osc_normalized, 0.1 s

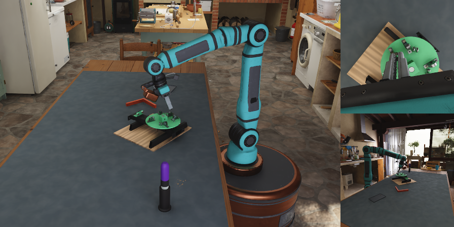R 482 215 144, -36 -3 -93, -31 95 9, 6. Base. Camera 379 1782 846, 6 -90 -43, -100 -7 1

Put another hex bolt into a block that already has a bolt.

[-0.003, 0.038, -0.047, -0.007, 0.017, -0.012, 1.00, 0.000, 0.000, 0.000]
